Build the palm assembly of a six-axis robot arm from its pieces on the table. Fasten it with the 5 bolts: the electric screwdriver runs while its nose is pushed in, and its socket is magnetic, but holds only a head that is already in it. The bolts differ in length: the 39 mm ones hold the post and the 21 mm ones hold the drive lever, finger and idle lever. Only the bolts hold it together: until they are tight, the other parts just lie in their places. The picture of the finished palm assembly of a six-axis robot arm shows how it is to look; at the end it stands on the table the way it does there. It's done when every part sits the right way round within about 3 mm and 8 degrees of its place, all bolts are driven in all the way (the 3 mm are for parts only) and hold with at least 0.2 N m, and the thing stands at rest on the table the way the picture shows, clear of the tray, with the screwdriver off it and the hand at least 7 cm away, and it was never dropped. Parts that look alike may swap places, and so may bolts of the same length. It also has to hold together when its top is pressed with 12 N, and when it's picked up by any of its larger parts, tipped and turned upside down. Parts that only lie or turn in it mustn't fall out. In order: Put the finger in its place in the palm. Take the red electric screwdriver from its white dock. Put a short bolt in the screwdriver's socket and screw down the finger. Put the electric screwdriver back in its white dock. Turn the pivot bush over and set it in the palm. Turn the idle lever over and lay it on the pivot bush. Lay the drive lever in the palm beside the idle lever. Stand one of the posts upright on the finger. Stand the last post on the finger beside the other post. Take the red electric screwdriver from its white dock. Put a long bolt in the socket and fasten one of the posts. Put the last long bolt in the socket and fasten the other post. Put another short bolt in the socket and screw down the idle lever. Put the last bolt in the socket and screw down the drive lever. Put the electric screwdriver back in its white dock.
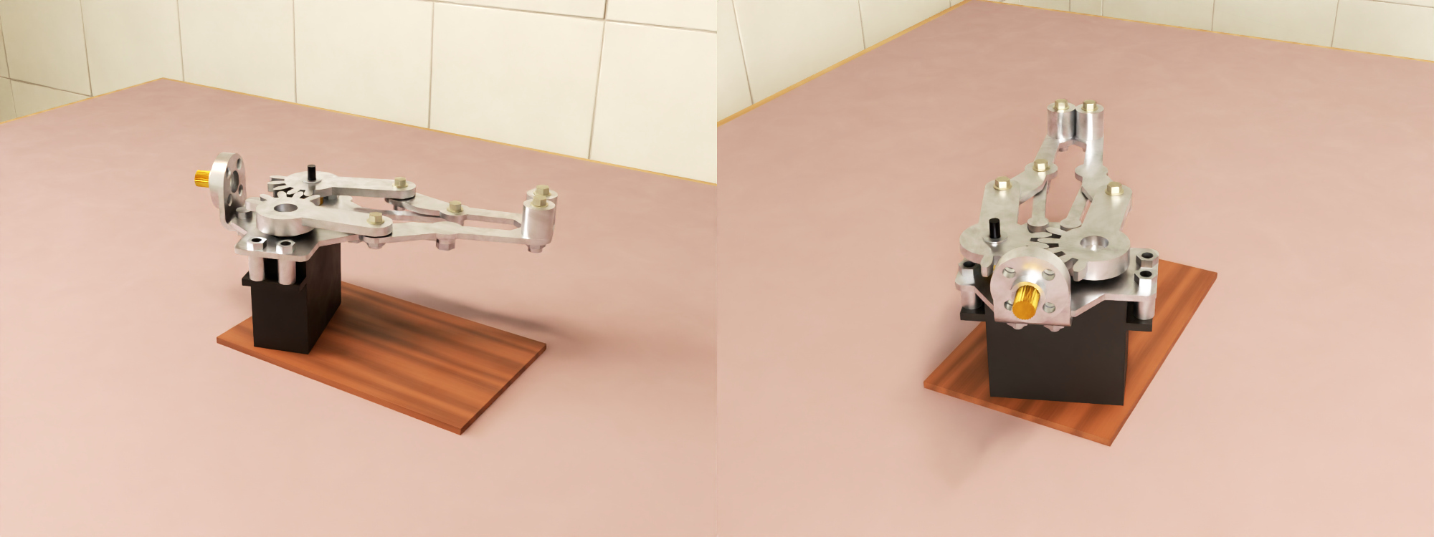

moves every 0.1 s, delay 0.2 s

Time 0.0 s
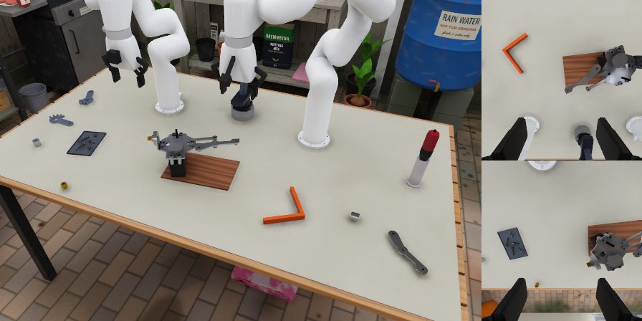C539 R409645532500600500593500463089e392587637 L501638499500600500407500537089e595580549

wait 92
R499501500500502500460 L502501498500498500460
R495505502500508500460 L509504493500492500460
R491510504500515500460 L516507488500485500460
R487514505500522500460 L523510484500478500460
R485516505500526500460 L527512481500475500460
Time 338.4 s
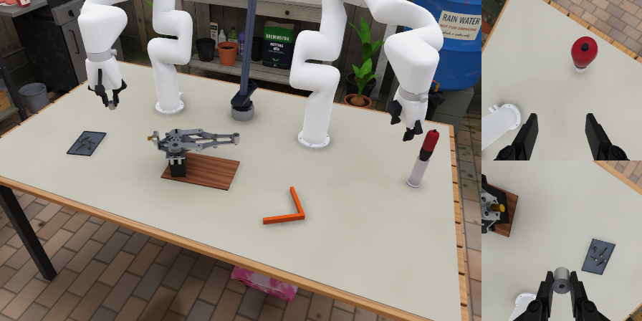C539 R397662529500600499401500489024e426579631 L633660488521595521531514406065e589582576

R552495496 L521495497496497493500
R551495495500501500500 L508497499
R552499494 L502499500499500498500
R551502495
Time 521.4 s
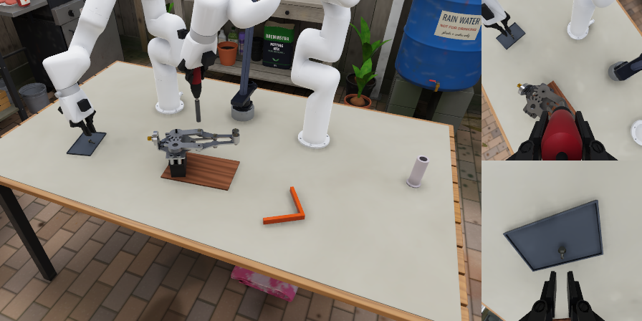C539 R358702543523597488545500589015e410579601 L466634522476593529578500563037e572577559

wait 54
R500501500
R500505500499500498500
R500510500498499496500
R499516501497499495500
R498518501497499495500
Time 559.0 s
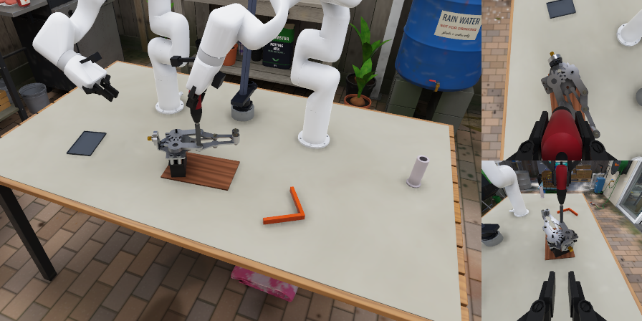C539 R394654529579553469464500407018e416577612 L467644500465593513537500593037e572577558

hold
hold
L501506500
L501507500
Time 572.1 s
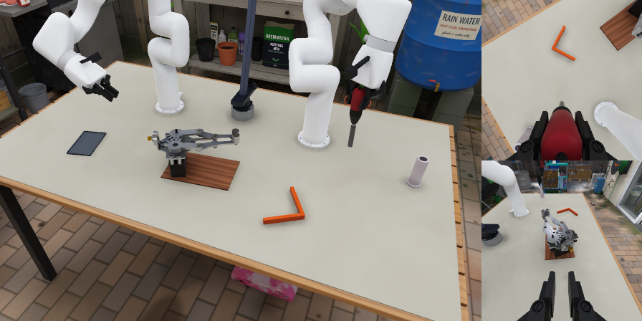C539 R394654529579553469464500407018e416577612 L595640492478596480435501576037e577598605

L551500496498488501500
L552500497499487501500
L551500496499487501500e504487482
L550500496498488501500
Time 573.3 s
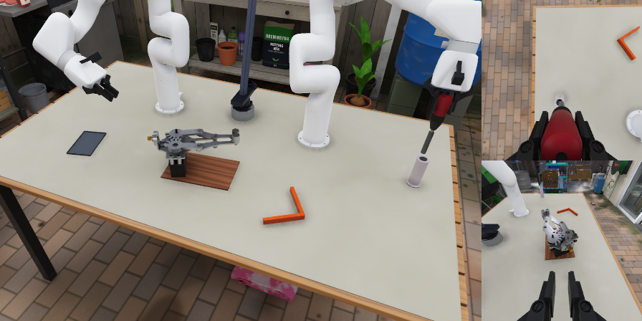C539 R394654529579553469464500407018e416577612 L652642489486593466407500537037e582583583

hold
hold
L500499500
hold
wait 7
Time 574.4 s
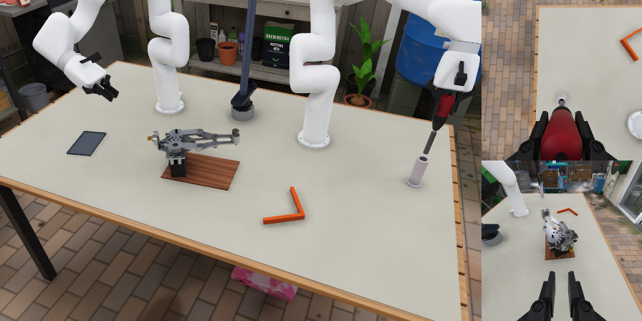C539 R394654529579553469464500407018e416577612 L653642489487593466407500537037e582583582

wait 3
L500501500
L501504501
L501510502499501500500
L500516502
L499523501
L500528501
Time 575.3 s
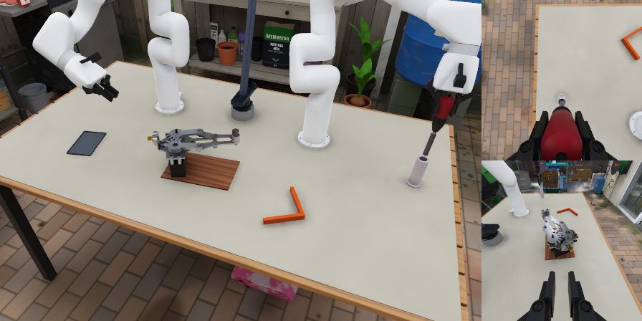C539 R394654529579553469464500407018e416577612 L653646489487593466407500537037e582583582

L501531501
L500533500
L500533500
L500530500e507498493
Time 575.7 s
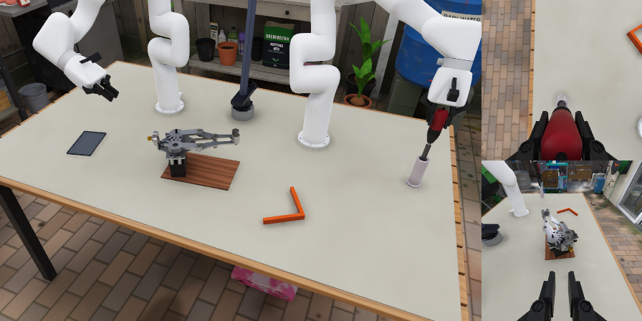C539 R394654529579553469464500407018e416577612 L653659489486593466407500537037e583582580

L501522500
L500515500
L501509500
L500506500
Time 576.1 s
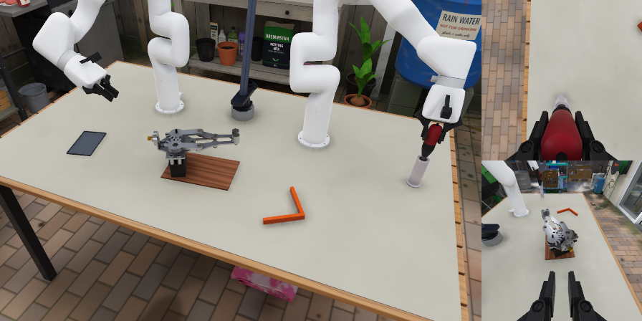C539 R394654529579553469464500407018e416577612 L653671489486593466407500537037e585582577

L500502500
hold
hold
hold
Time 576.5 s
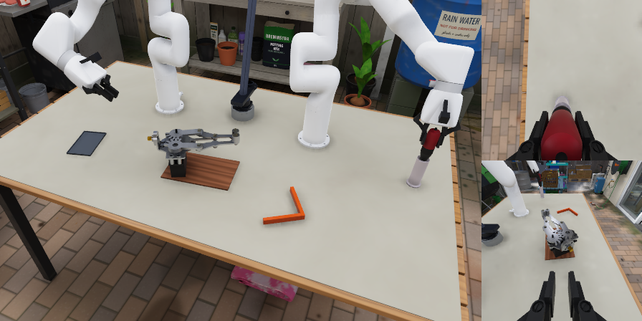C539 R394654529579553469464500407018e416577612 L653673489487593465407500537037e586581576

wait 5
L500500499
L500502499
L500503500
L501503501
L500502500
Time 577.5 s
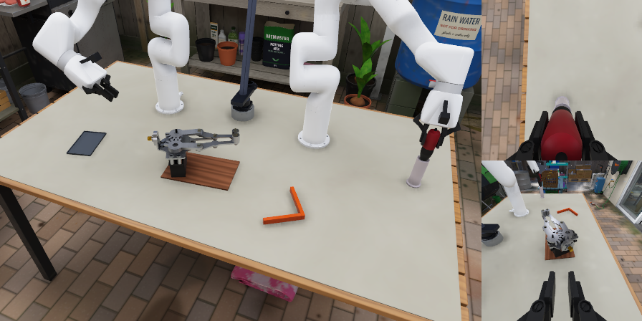C539 R394654529579553469464500407018e416577612 L653674489486593466407500537037e586581576

hold
L500499500500500500500
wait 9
L501500500500500500525
hold
hold
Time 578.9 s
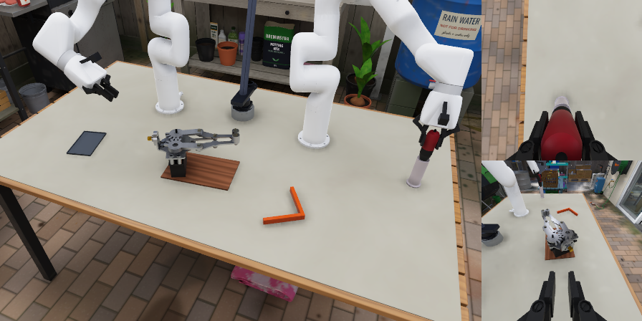C539 R394654529579553469464500407018e416577612 L653675489486593466407500537037e586581575

L499501500
hold
hold
hold
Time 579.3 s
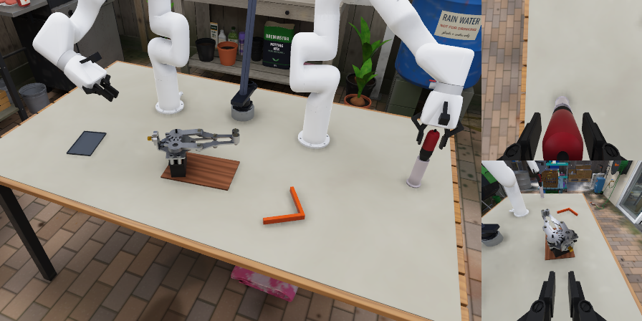C539 R394654529579553469464500407018e416577612 L653674489486593466407500537062e586581575

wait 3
L500498501
L501495502
L502489504
L503479508
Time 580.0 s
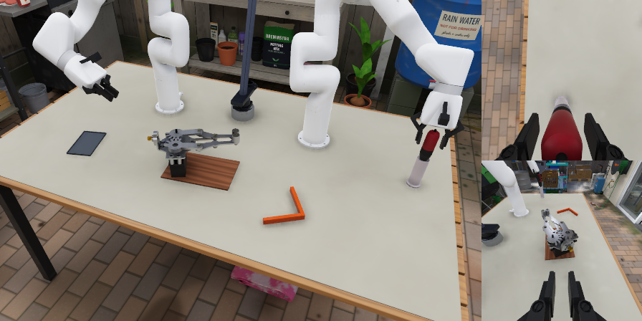C539 R394654529579553469464500407018e416577612 L653674489486593466407500537062e586581576

L504470511
L504466512
L504472511
L504482507
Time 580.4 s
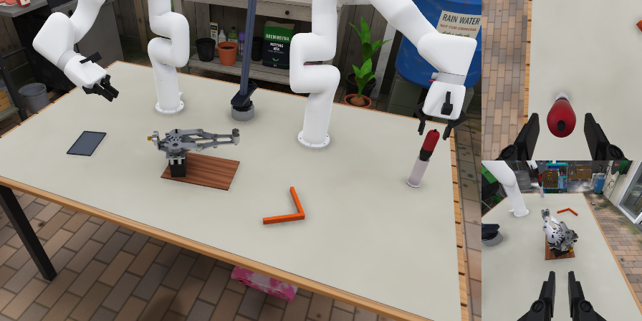C539 R394654529579553469464500407018e416577612 L655664493487593465407500537062e583583582

L501492503
L500497501500501500500
L500500501
hold
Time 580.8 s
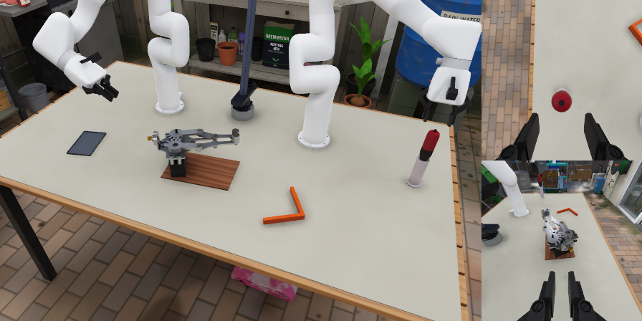C539 R394654529579553469464500407018e416577612 L656657495486593466407500538062e582583583

hold
hold
hold
hold
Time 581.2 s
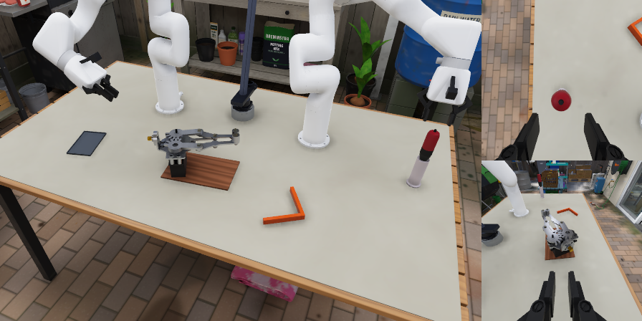C539 R394654529579553469464500407018e416577612 L656657496486593465407500538062e582583583

hold
hold
hold
hold
